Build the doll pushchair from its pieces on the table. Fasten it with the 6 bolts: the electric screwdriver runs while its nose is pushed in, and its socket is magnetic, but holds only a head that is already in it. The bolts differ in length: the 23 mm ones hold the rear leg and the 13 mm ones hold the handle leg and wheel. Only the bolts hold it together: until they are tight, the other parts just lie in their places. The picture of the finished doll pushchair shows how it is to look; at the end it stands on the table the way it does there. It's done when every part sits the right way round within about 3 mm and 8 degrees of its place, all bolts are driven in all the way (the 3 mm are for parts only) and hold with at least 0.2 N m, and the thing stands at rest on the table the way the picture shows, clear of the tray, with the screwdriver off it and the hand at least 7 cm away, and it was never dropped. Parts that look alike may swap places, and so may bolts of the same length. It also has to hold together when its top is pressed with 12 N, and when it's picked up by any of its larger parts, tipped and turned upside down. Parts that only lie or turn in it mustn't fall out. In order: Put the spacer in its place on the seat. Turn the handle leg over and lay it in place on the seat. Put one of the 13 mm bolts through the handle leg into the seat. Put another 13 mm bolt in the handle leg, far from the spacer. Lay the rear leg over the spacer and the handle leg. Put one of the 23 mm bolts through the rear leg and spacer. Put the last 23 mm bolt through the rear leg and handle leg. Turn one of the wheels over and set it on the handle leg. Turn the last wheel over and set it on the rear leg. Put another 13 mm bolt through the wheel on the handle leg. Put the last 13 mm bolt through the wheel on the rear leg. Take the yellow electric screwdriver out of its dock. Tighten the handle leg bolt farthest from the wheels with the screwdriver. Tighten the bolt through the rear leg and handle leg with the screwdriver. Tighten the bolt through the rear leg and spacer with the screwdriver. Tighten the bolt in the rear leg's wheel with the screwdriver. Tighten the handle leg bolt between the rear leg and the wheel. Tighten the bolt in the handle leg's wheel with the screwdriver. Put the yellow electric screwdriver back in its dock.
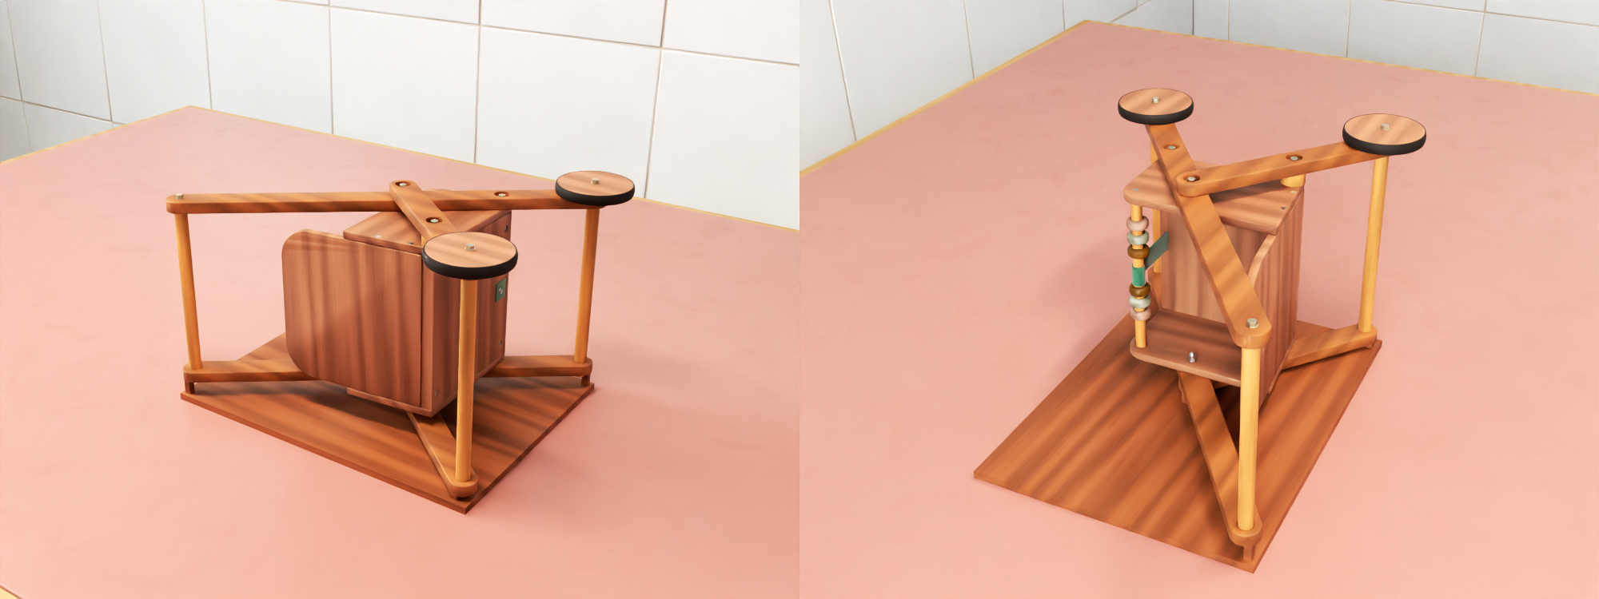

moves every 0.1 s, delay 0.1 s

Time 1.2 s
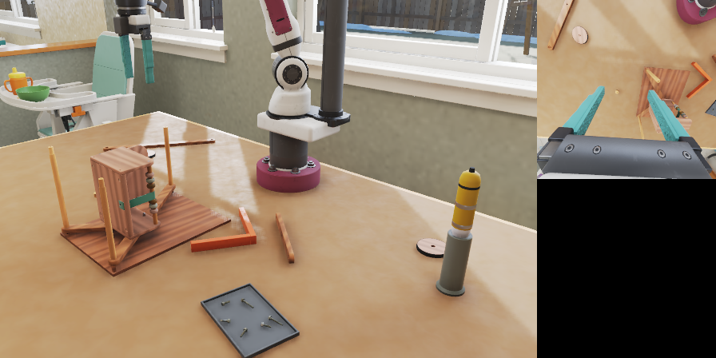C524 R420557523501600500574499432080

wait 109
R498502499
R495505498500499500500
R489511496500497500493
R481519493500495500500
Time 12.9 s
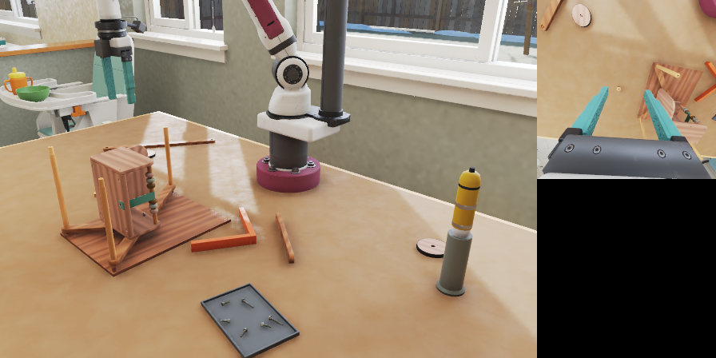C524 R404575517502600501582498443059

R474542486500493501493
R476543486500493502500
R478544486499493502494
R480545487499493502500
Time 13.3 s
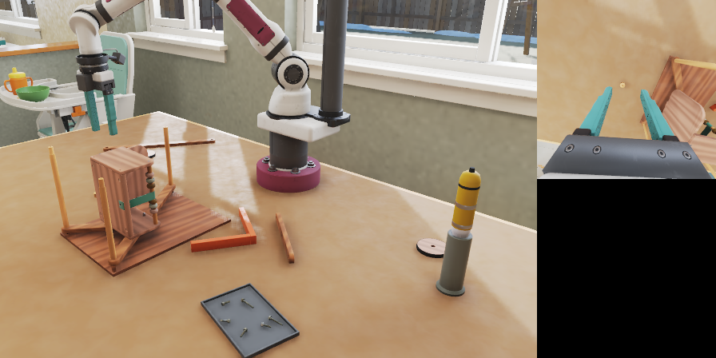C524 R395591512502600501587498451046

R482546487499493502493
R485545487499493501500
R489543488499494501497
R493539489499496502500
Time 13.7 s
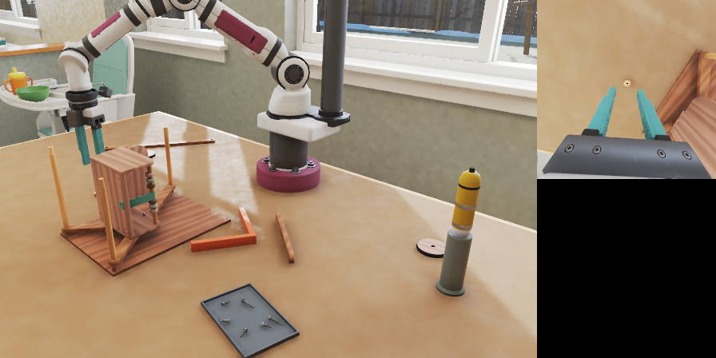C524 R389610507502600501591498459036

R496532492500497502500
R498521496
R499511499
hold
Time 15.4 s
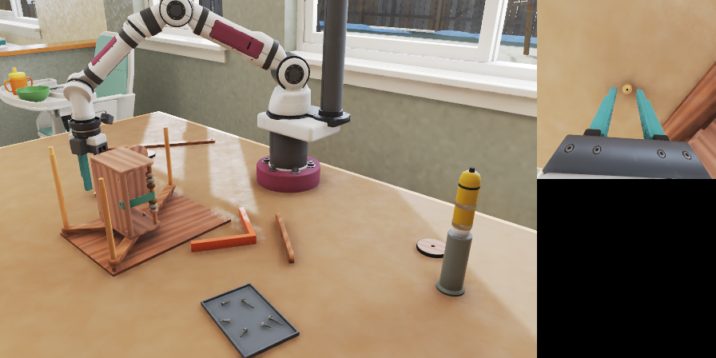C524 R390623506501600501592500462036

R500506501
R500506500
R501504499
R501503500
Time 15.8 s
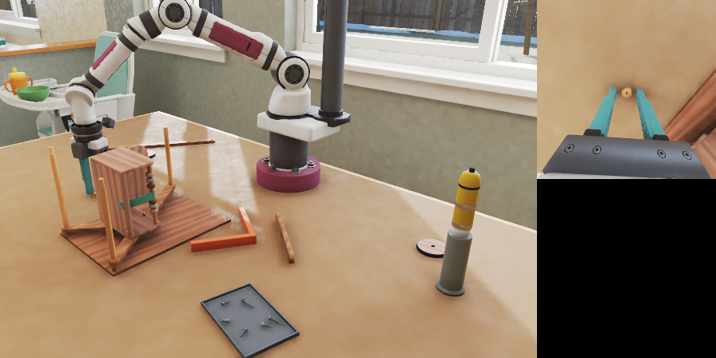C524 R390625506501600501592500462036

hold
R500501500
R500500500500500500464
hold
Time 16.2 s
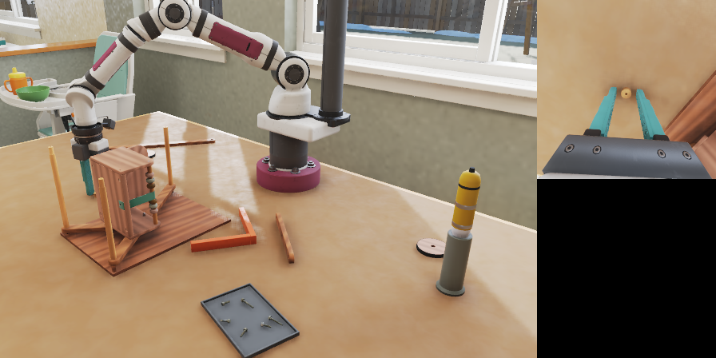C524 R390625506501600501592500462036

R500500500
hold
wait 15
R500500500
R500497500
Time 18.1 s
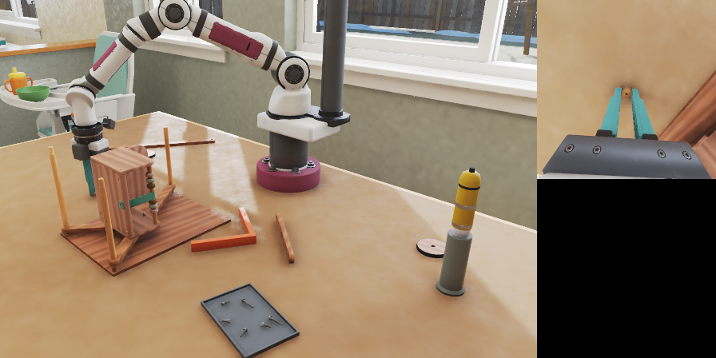C524 R390625506501600501592500462018

R500492499
R500485498
R500479496
R500472490500499499500
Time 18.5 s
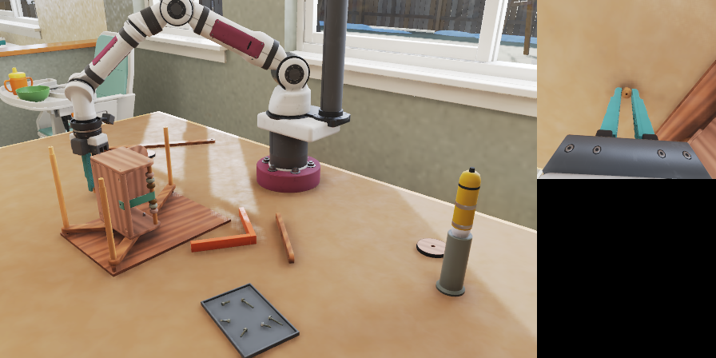C524 R390620505500600501592500462018

R500466484500498499500
R501464478500497500500
R502463473500497500500
R504464470500497499500
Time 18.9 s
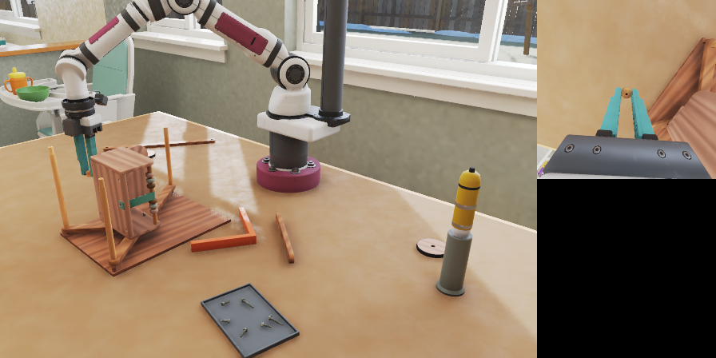C524 R391604496500600501594500465018

R506465469500496499500
R508467468500496499500
R509468468500497500500
R510468469500497500500
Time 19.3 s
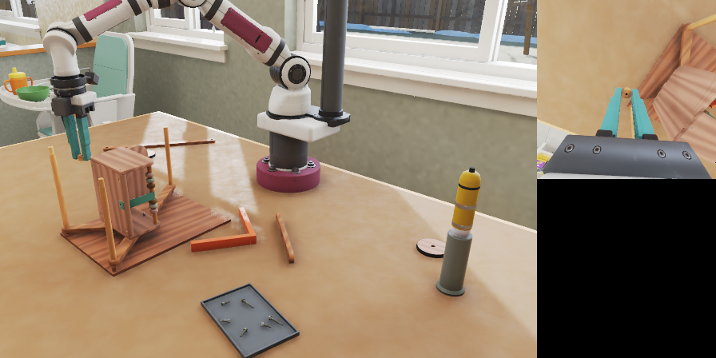C524 R394590483500600502595500470018

R510468469499497499500
R512469468499497499500
R515473466500497500500
R518480466500497500500
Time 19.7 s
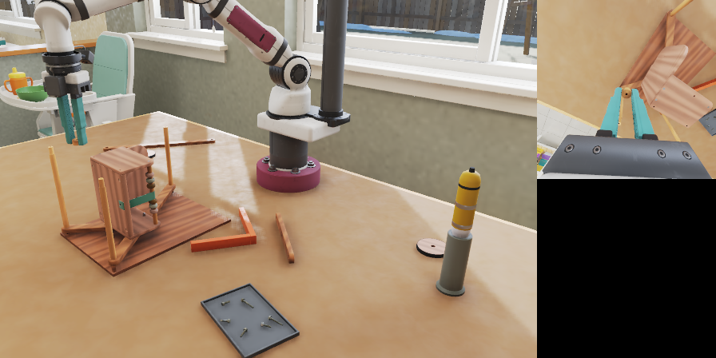C524 R399577469500600502597500474018

R520488468499497500500
R520498472
R516505477499498499500
R511507485
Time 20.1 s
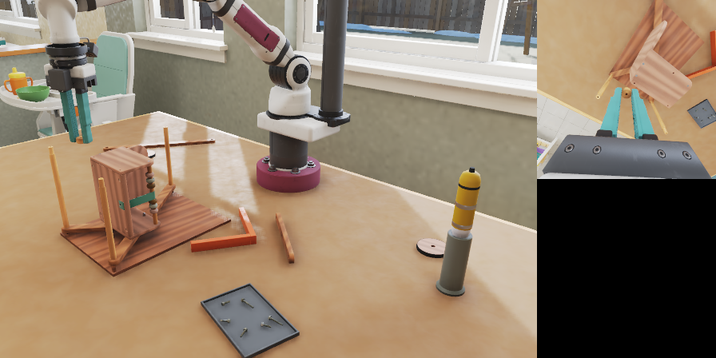C524 R407575457500600501597500478018

R506506492
R502504496
hold
R500500500
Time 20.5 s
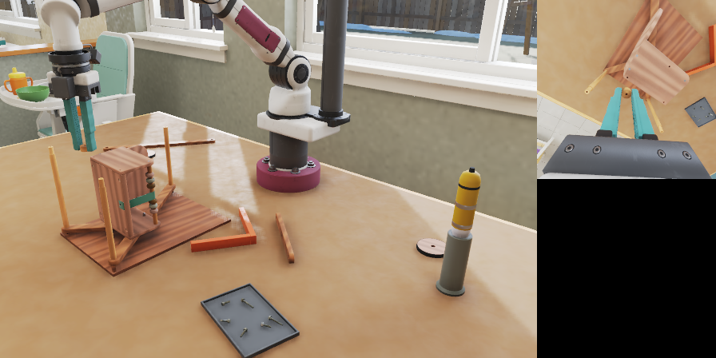C524 R409576455501600501598499478018

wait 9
R500500501
R500501502
R501503505
R502504508
R503505510
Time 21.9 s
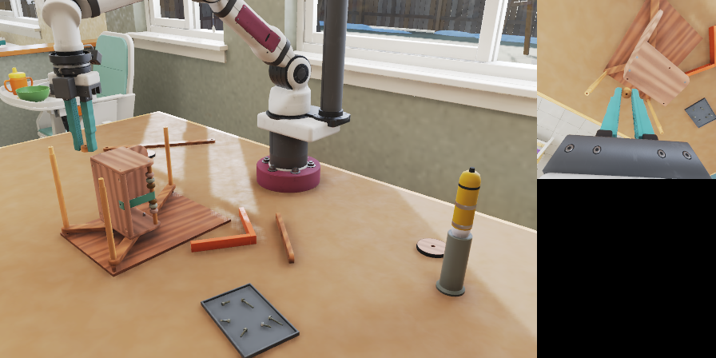C524 R409577457501600501598499478018

R503506510
R502505507
R501504504
R500502502
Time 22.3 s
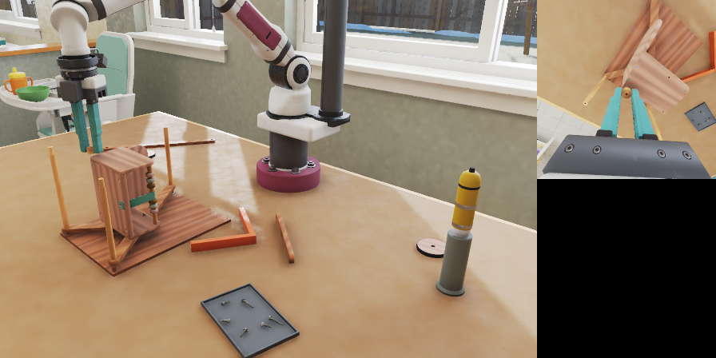C524 R410579460501600501598499478018

R501502501
R501502500
R501502500
R500502500
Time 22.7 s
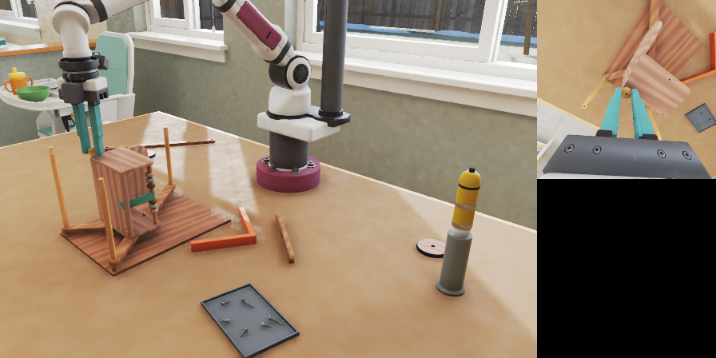C524 R411581461501600501598499478018

R500502500
R499502500
R499502500
hold
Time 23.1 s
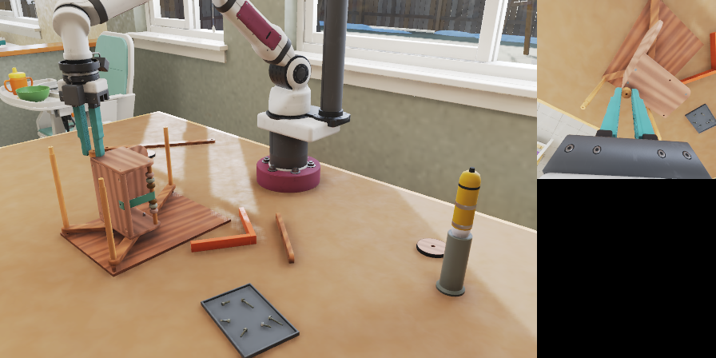C524 R410581461501600501598499478018

R500501500
R500501500
hold
hold
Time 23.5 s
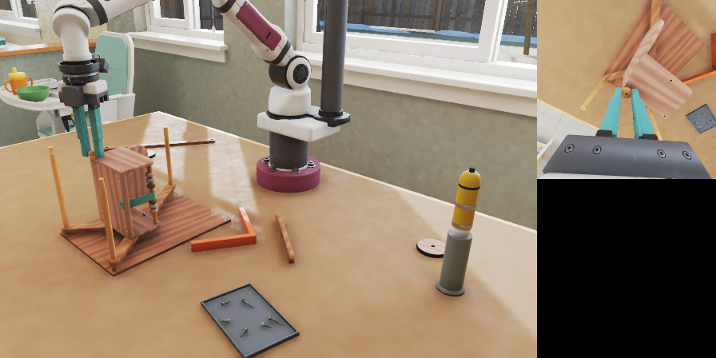C524 R410582461501600501598499478018

hold
hold
R500500500500500500515
hold
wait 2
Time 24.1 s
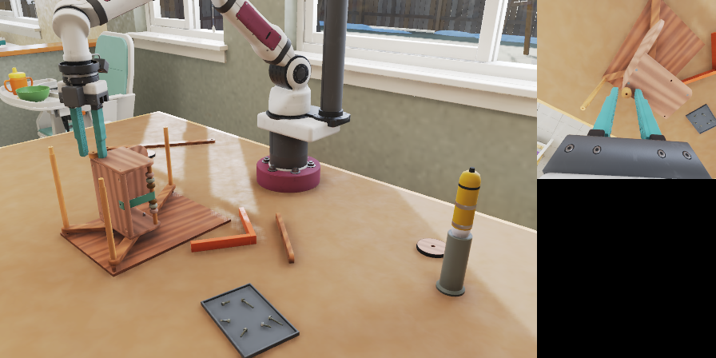C524 R410582461501600501598499478033

hold
R500498500
R500494500
R499490501
R499488501
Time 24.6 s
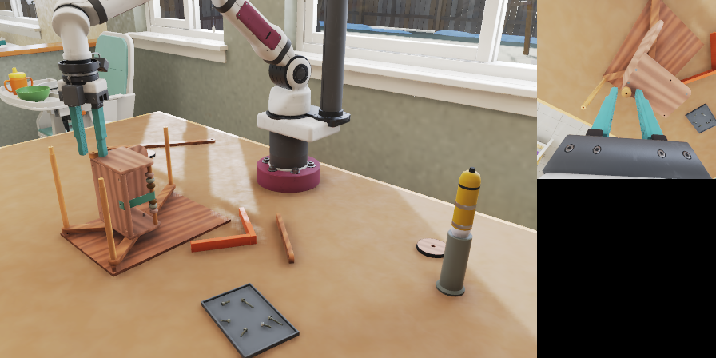C524 R410580461501600501598499478033

R500488501
R501489500
R500492500
R500495500
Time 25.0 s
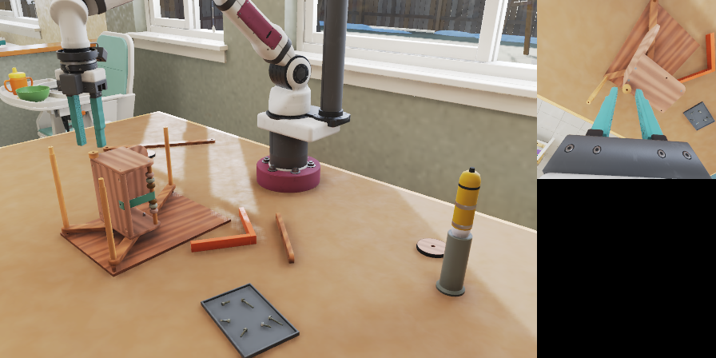C524 R410575461501600501598500478033

hold
R500499500
hold
hold
hold
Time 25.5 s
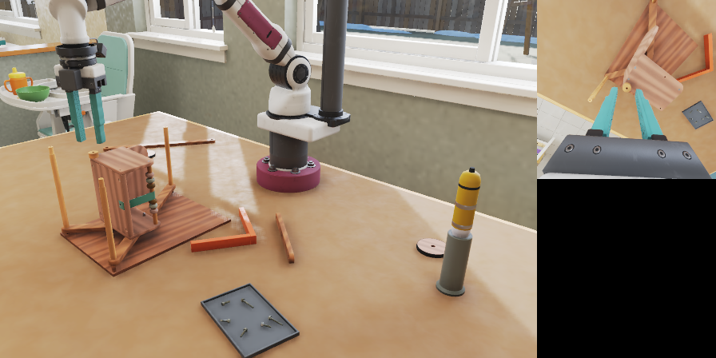C524 R410574461501600501598499478033

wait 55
R498498503500502500500
R496495507500505500500
R492493516500511500500
R488492525500518500500
R484494534500524500500
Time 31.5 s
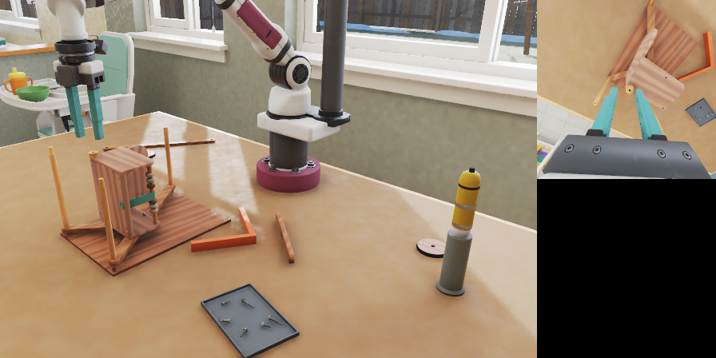C524 R408572466501600501594499467033

R482496542501528500500
R482500546501530500500
R483505548501531500504
R484507548501532500500
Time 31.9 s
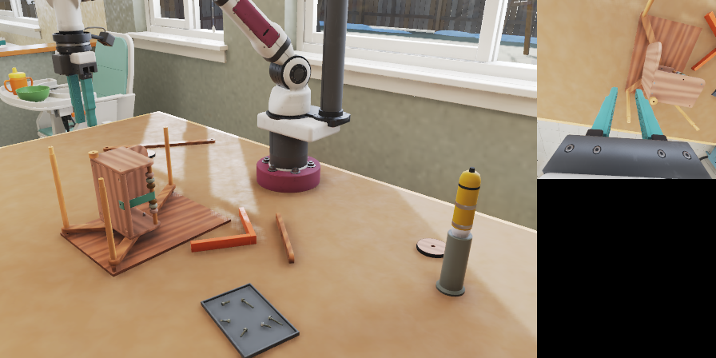C524 R400571483501600500573499431033

R486507548501532500500
R489507547501532501500
R492508546502532501500
R494509546501532500500
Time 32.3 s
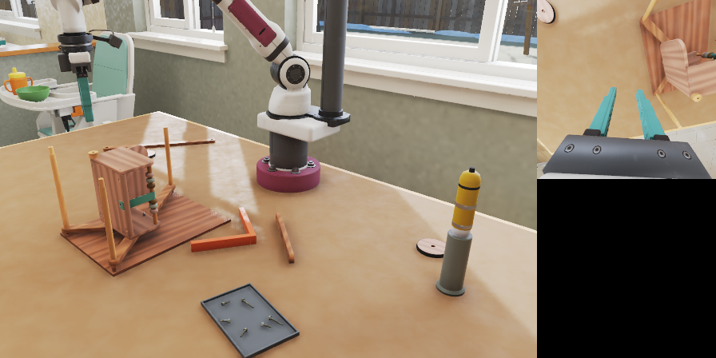C524 R395574503501600500533500406037

R496509548501532500500
R499510549501532500500
R503512548501532500500
R505513546501532500500
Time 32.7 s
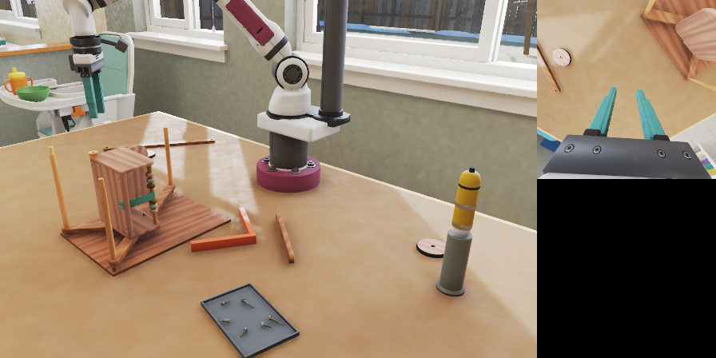C524 R393578523501600499486500401037

R507514546501532500500
R510514546501533500500
R512514545501533500500
R513514544501532500500
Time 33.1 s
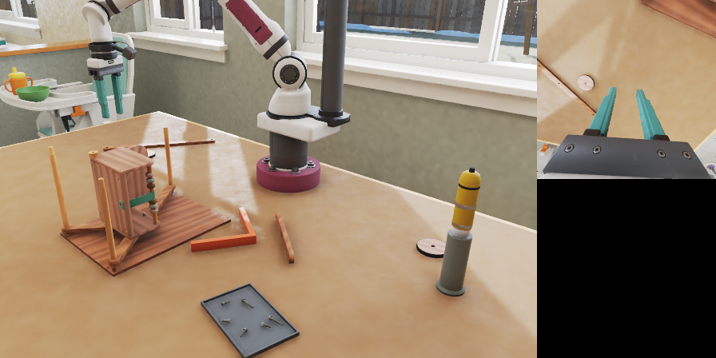C524 R397584542501600499442500419037

R513515545501532500500
R515516544501533500500
R517517542501533500504
R519517541501533500500
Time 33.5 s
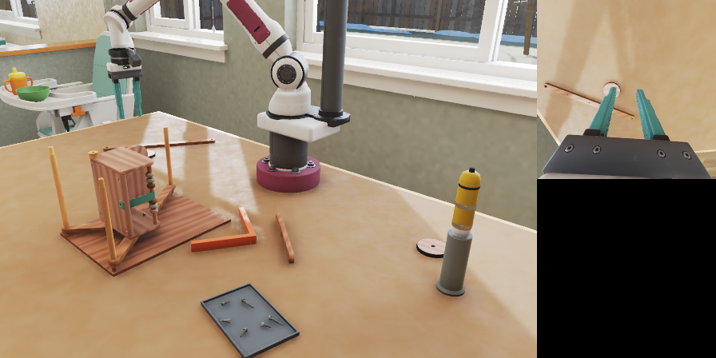C524 R402591561500600499411500455037

R521516541501533500500
R523516540501533500500
R526516539501533499500
R528516537501534499500
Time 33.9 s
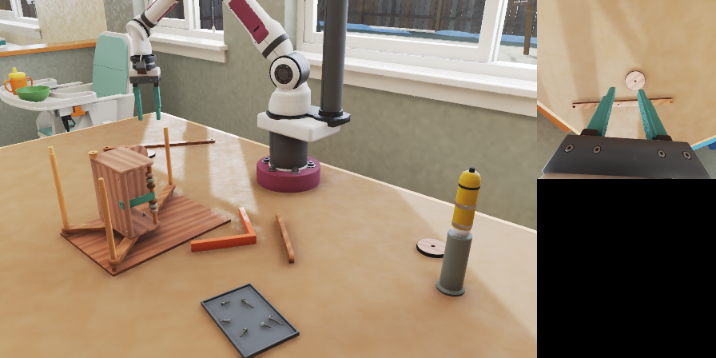C524 R412599580500600499400500509041

R530516535501534500500
R533517532501534500503
R534516531501534500500
R535517529501534499500
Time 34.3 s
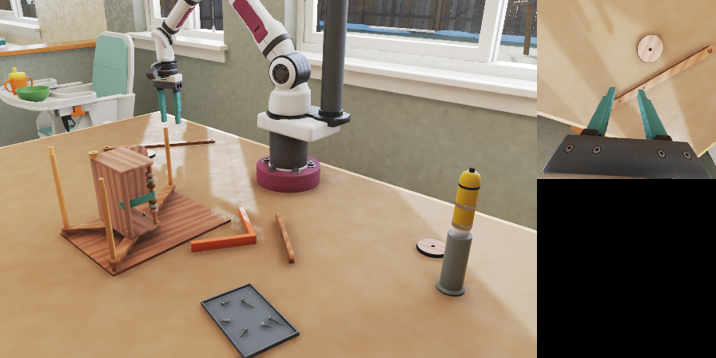C524 R424605593499600499414499551042

R536518526501535499496
R537517522501534499500
R536515518501532499500
R530515514501527500506
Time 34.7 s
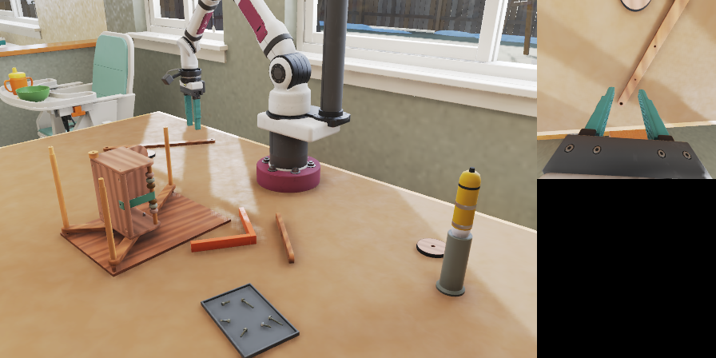C524 R439612604499600500450500586040

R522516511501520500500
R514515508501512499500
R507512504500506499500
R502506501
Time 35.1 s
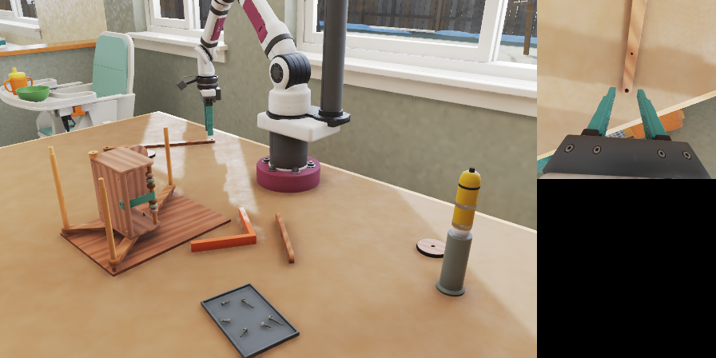C524 R447619609499600500475499597040

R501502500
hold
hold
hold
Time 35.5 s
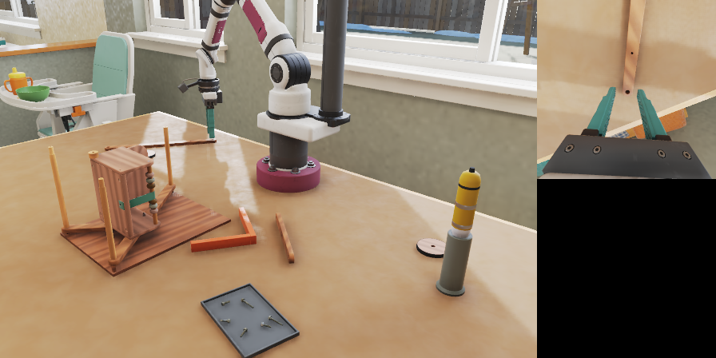C524 R447620609499600500475499597040

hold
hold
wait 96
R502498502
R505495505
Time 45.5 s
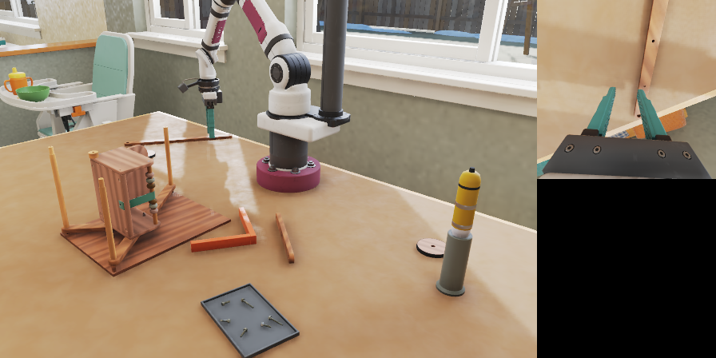C524 R448619609499600501475499597040

R510493511
R516493518
R521496521
R522502522
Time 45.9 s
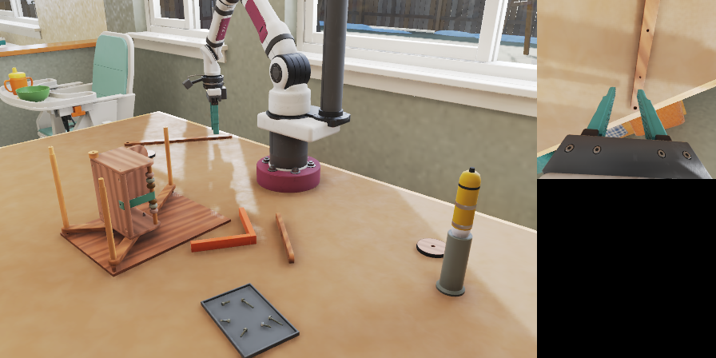C524 R454617616499600500475499597040

R519507518501501499500
R514509512
R508506506
R503503502500500500500
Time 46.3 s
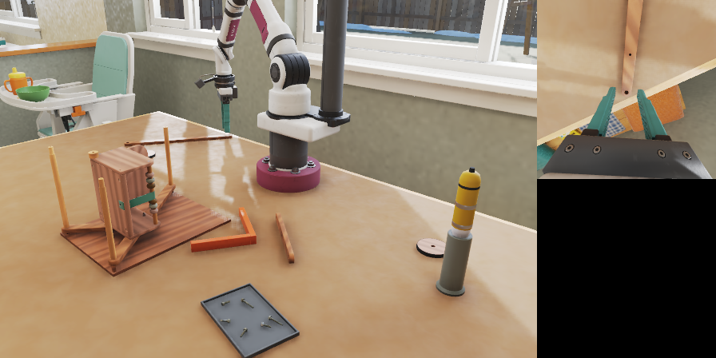C524 R460620621499600501475499597040

hold
hold
hold
hold
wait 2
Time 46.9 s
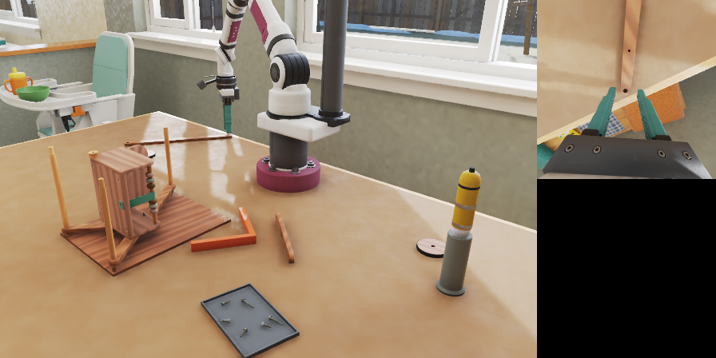C524 R460620621499600501475499597040

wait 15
R500501500
R500503500
R500505500
R500506500
R500507499
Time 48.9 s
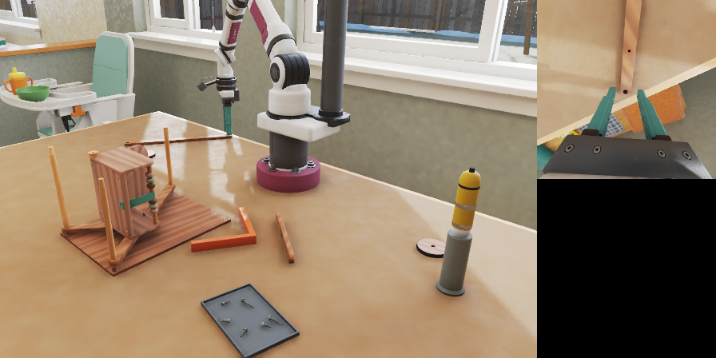C524 R460622621499600501475499597040

R500507499
R500506500
R500505500
R501504500
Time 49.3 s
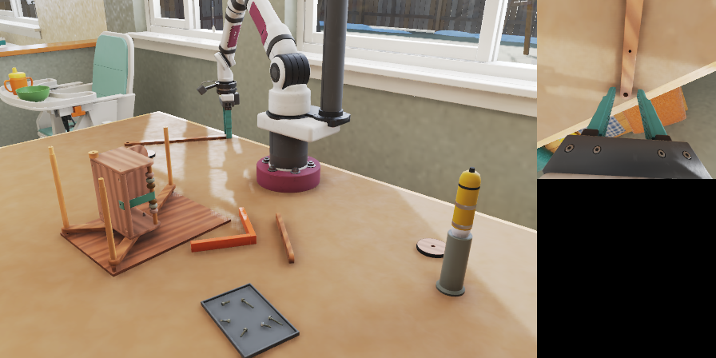C524 R460625621499600501475499597040

R501503499
hold
hold
R500500500500500500461
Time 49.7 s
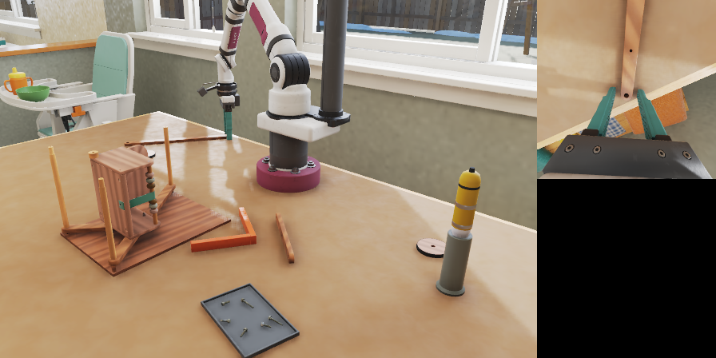C524 R460625621499600501475499597040

hold
hold
hold
hold
